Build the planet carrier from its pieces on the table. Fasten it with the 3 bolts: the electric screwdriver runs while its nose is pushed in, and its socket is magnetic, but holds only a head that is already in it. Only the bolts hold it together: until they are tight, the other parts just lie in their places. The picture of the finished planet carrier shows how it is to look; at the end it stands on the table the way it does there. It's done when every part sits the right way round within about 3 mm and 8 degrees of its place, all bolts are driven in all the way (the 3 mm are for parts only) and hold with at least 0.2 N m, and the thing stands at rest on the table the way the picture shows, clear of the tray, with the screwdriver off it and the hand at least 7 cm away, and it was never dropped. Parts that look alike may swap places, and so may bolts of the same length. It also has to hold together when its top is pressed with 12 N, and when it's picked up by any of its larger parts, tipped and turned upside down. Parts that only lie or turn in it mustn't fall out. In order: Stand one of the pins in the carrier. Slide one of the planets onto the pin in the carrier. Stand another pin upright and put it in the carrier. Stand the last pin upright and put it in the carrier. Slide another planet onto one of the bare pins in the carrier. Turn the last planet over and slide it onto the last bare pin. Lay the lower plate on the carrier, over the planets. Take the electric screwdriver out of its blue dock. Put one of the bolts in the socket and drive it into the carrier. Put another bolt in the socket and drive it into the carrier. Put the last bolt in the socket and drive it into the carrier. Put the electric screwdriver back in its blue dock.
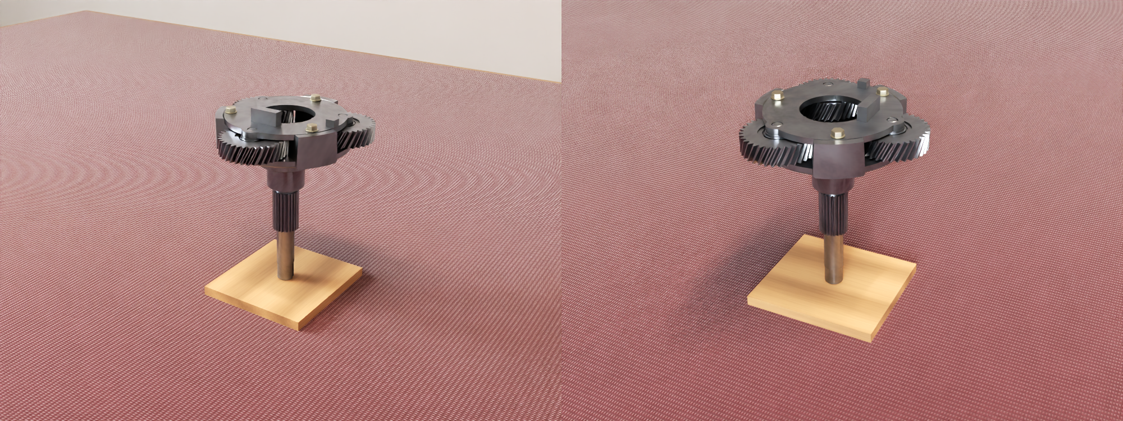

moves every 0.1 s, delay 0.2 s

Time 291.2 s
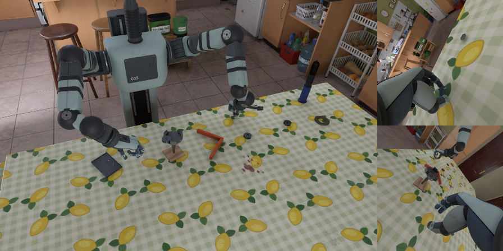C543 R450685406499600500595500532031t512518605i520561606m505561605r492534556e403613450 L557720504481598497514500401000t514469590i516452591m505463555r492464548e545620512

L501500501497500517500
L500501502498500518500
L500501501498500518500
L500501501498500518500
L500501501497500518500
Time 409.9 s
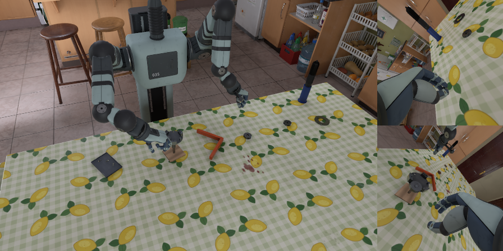C543 R474685414499600500595500532031t512518605i520561606m505561605r492534556e426613459 L561705505500600500418499443002t514466603i520452605m506452605r492464547e530594515

L476493484500519501500m500502499
L477493484500519501500
L477493484500519500500
L476493485500519500500
L476492485500519500500
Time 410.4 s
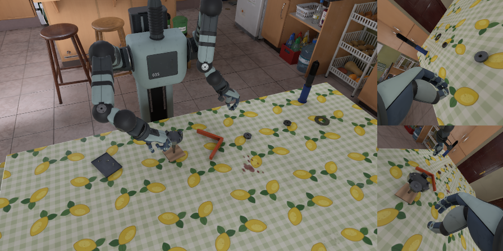C543 R474685414499600500595500532031t512518605i520561606m505561605r492534556e426613459 L549701496499600500403499475002t514466603i520452605m506452605r492464547e518591517

L476492485499519500500e496497505
L477493486499518501500e503498504
L478493486500518501500e502498503
L478493485500519500500e504499501
L477493485500519500500
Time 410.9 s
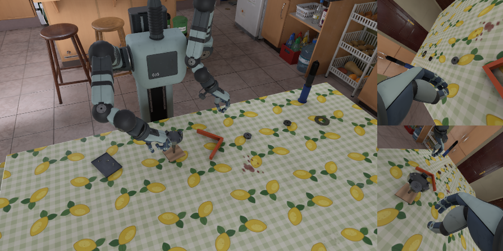C543 R474685414499600500595500532031t512518605i520561606m505561605r492534556e426613459 L536697487499600500400499510002t514466603i520452605m506452605r492464547e514589521

L476493485499519500500e503500500
L476493484499519500500e508502498
L476493484500519501500
L476493484500519500500
L475492484500519500500
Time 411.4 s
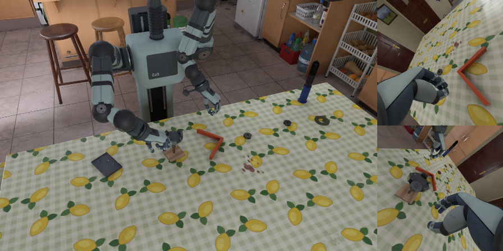C543 R474685414499600500595500532031t512518605i520561606m505561605r492534556e426613459 L523694478499600500410499544002t514466603i520452605m506452605r492464547e516589521

L476492485500519500500
L476492484499519501500
L477493484500519500500
L475493485500519500500
L475493486500519500500
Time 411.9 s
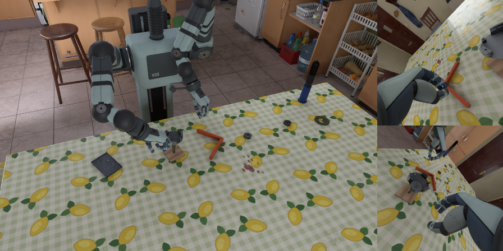C543 R474685414500600500595500532031t512518605i520561606m505561605r492534556e426613459 L510690469499600500431500573002t514466603i520452605m506452605r492464547e514588523

L475492485499519501500
L476492485499519501500
L477492485500519500500
L477492484500519500500
L476493484500519500500
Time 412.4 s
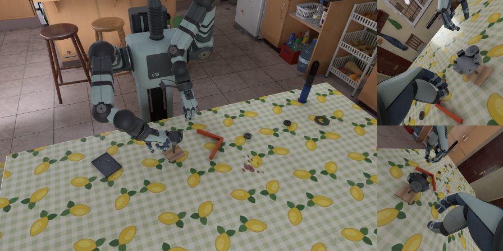C543 R474685414500600500595500532031t512518605i520561606m505561605r492534556e426613459 L497686460500600500461500592002t514466603i520452605m506452605r492464547e515588523

L478494486500518501500e508505490
L481496488499516501500
L486502491499512501500
L491509495500508500500
L496510498
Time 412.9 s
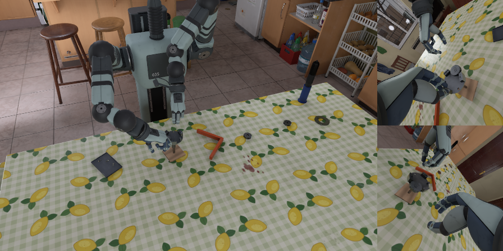C543 R474685414500600500595500532031t512518605i520561606m505561605r492534556e426613459 L486684452499600500490500600002t514466603i520452605m506452605r492464547e517590519

L498508501
L500505502
hold
hold
hold
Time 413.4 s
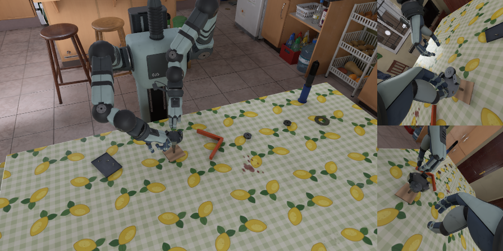C543 R474685414500600500595500532031t512518605i520561606m505561605r492534556e426613459 L485688452499600500493500600002t514466603i520452605m506452605r492464547e517592516

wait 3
Lt502494498
hold
hold
Lt501494498
hold
hold
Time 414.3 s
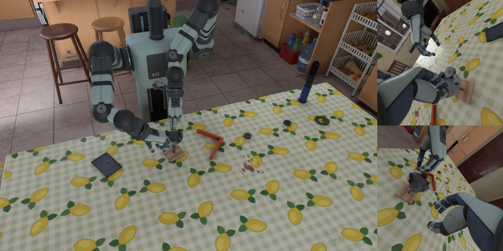C543 R474685414500600500595500532031t512518605i520561606m505561605r492534556e426613459 L485688452499600500493500600002t514466603i520452606m506452605r492464547e517592516

hold
hold
hold
hold
Lt500494498
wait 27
L500501501
L501505501
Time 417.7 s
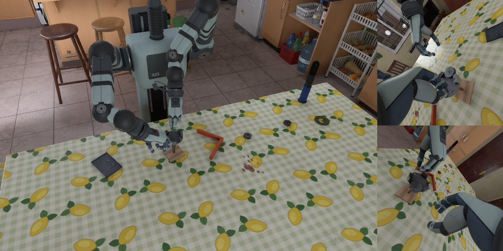C543 R474685414500600500595500532031t512518605i520561606m505561605r492534556e426613459 L485688452499600500493500600002t514466603i520452606m506452605r492464547e517592516

L501510501
L501512501
L500512500
L500509501
L500506501
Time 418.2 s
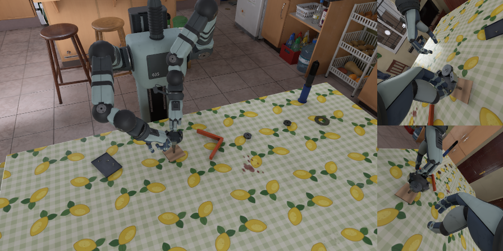C543 R474685414500600500595500532031t512518605i520561606m505561605r492534556e426613459 L485693451499600500493500600002t514466603i520452606m506452605r492464547e516594513

L501504502
hold
L501502501m500502499
L500501501
L501500500
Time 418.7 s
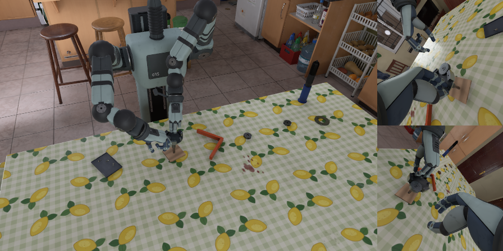C543 R474685414500600500595500532031t512518605i520561606m505561605r492534556e426613459 L485695451499600500493500600002t514466603i520452605m506452605r492464547e515595511

L501500500
Lt501494498i499504498
hold
L502500501
hold
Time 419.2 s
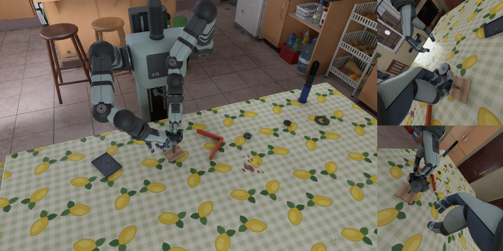C543 R474685414500600500595500532031t512518605i520561606m505561605r492534556e426613459 L485695451499600500493500600001t514466603i520452605m506452605r492464547e515595511

L502500501
L501501502
L500500502
hold
L500500501
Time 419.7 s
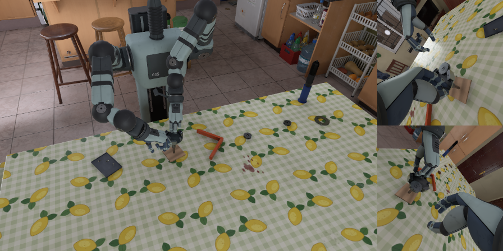C543 R474685414500600500595500532031t512518605i520561606m505561605r492534556e426613459 L485695452499600500493500600002t514466603i520452605m506452605r492464547e515595511

L500500500
hold
L500501500t500494498
L501501499
L502500499
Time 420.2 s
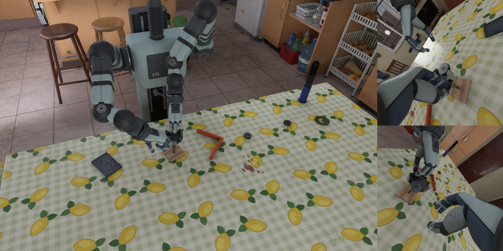C543 R474685414500600500595500532031t512518605i520561606m505561605r492534556e426613459 L485695451499600500493500600001t514466603i520452605m506452605r492464547e515595511

L503500500
L503501501
L502501502i499503499
L501500503
L500500503
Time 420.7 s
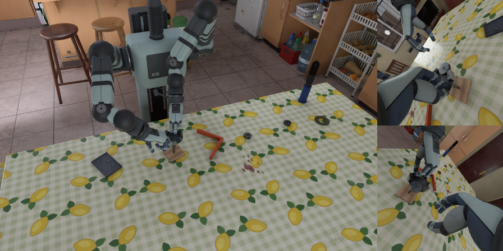C543 R474685414500600500595500532031t512518605i520561606m505561605r492534556e426613459 L485695451499600500493500600002t514466603i520452605m506452605r492464547e515595511

L499500502
L499501501i499504499
L499500500
L500500499
hold
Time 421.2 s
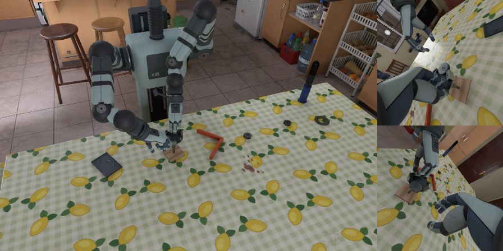C543 R474685414500600500595500532031t512518605i520561606m505561605r492534556e426613459 L485695452499600500493500600002t514466603i520452605m506452605r492464547e515595511

L501501500
L502501501
hold
hold
hold
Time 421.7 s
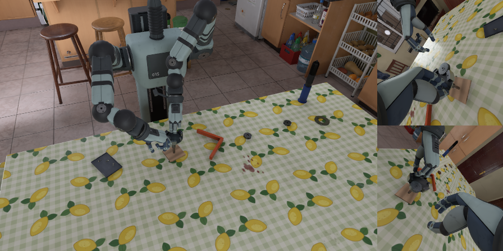C543 R474685414500600500595500532031t512518605i520561606m505561605r492534556e426613459 L485695451499600500493500600002t514466603i520452605m506452605r492464547e515595511

hold
Le483496507
hold
Lm500501500
hold
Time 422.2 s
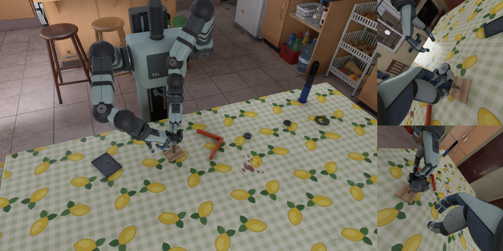C543 R474685414500600500595500532031t512518605i520561606m505561605r492534556e426613459 L485695451499600500493500600002t514466603i520452605m506452605r492464547e511594514

Lt500493498
hold
Li499503499
Lt500493497
hold
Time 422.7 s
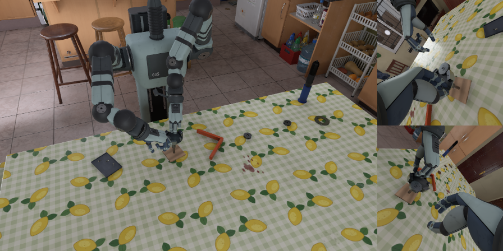C543 R474685414500600500595500532031t512518605i520561606m505561605r492534556e426613459 L485695451499600500493500600002t514466604i520452605m506452605r492464547e511594513

hold
hold
hold
hold
hold
hold
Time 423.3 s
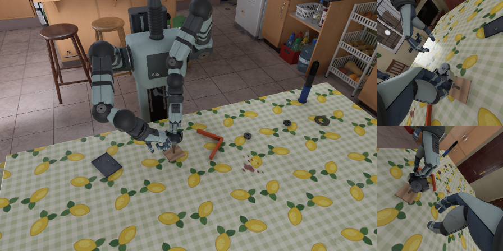C543 R474685414500600500595500532031t512518605i520561606m505561605r492534556e426613459 L485695451499600500493500600002t514466603i520452605m506452605r492464547e511594513

hold
hold
hold
Lt499493498
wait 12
Lt500493497
hold
hold
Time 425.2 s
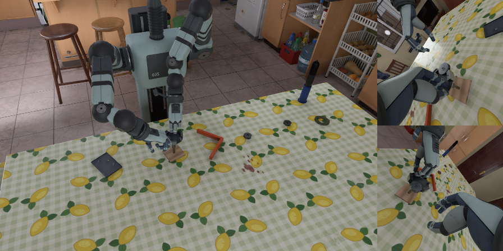C543 R474685414500600500595500532031t512518605i520561606m505561605r492534556e426613459 L485695451499600500493500600002t513466604i520452605m506452605r492464547e511594513

hold
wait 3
Lt500495498i500502499
Lt500498500i500501500m500501500
Lt500501500i500499500m500499500
hold
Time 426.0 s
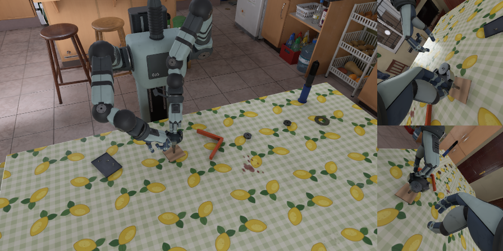C543 R474685414500600500595500532031t512518605i520561606m505561605r492534556e426613459 L485695451499600500493500600002t513466603i520452605m506452605r492464547e511594513

Li500499500m500498500
Lt500501500i500498500m500498500
Lt500502500i500496500m500496500
Lt500504499i500494500m500495500
Lt500503500i500494501m500495501
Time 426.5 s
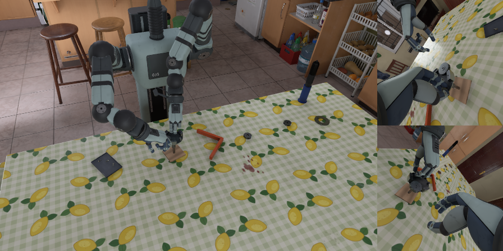C543 R474685414500600500595500532031t512518605i520561606m505561605r492534556e426613459 L485695451499600500493500600006t513468604i520451605m505451605r492464547e511594513

Li500495501m500496501
Li500496501
Lt500499500i500496501
Lt500499500
hold
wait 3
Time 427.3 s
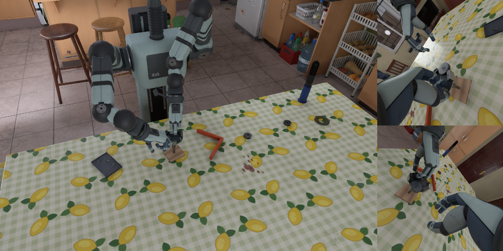C543 R474685414500600500595500532031t512518605i520561606m505561605r492534556e426613459 L485695451499600499493500600013t513471604i519445606m506445605r492464547e511594513

Lm501499501
hold
Li500498501
Lm500499500
Lm500499500
Li501499500m500500501
Lm500501500
hold
L500501502
Li500500499m499501500
hold
Li500501500
Lm500501500
Li500501501
hold
Li499501500
Lm500499500
Li499502499
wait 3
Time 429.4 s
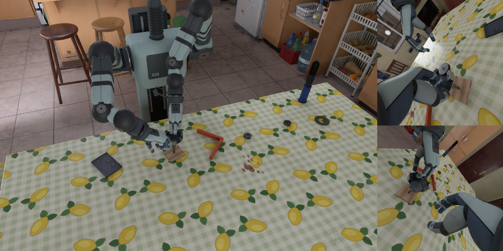C543 R474685414500600500595500532031t512518605i520561606m505561605r492534556e426613459 L485695451499600500493500600012t513471604i519447605m505447605r492464547e511594513

Li501500500
hold
hold
hold
Lm501500501
Li500499501
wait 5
Lm499499500
hold
Li499499500
hold
hold
Li500498500
Lm501500500
hold
Li501499500
L500500501
L500498501e505501498
L500494502e509501499
L500489501t500501500r500501502e511499501
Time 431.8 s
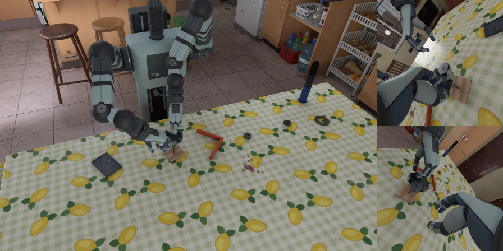C543 R474685414500600500595500532031t512518605i520561606m505561605r492534556e426613459 L485695451499600500493500600012t513471604i520446605m506447605r492464547e511594513

L500485501t500503500m499499500r500501504
L500483501r500502505
L500483501t500503501r500501505
L501486501r500501504
L501490501r500500503
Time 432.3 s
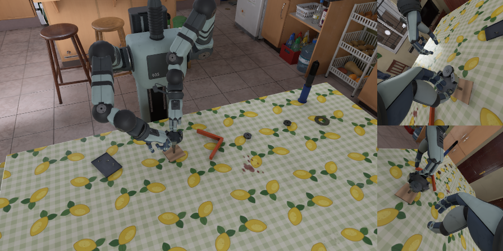C543 R474685414500600500595500532031t512518605i520561606m505561605r492534556e426613459 L485689451499600500493500600015t513473604i520446605m505446605r492466551e515592517

Lt500501500
Lr500500501
hold
hold
hold
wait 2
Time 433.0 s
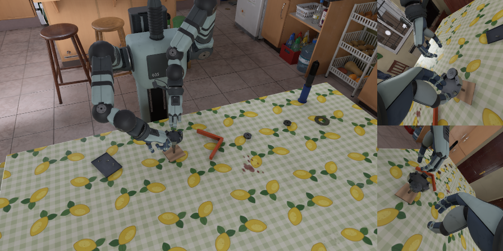C543 R474685414500600500595500532031t512518605i520561606m505561605r492534556e426613459 L485685451499600500493500600018t513476604i520446605m505446605r492466555e515591518

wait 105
L502499501500501500500t500501500i500499500m500499500
L507499501501502499500
L515499500503504499500t500503500i500497500m500497500
L526500499505507499500
L536501499507511499500
L542500500507513500500t500504500i500496500m500496500
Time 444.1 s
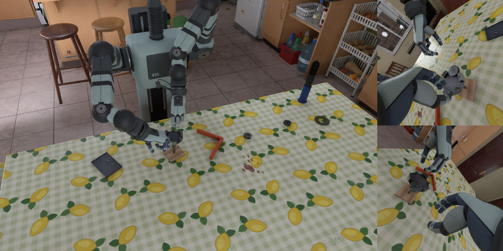C543 R473685414500600500595500532031t512518605i520561606m505561605r492534556e426613459 L491685451501600504499496600022t513478604i520443605m505443605r492466555e521591519

L546500501507514500500t500502500i500498500m500498500e545509504
L547501502506515501500t500505500i500495500m500495500
L547503504505516501500t500502500i500498500m500498500
L547506505503516501500t500505500i500496500m500495500
L546507507502517502500t500502500i500499500m500499500
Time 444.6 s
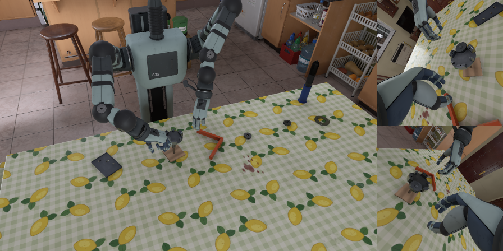C543 R474685414499600500595500532031t512518605i520561606m505561605r492534556e426613459 L515687452503599515526485595032t513482604i520438605m505439605r492466555e544595523

L546508508501517502500t500505500i500496500m500496500
L546509510500516502500t500502500i500498500m500499500
L545511511499516503500t500505500i500495500m500495500
L544513513498516503500t500502500i500499500m500498500
L543514514496515503500t500504500i500496500m500496500
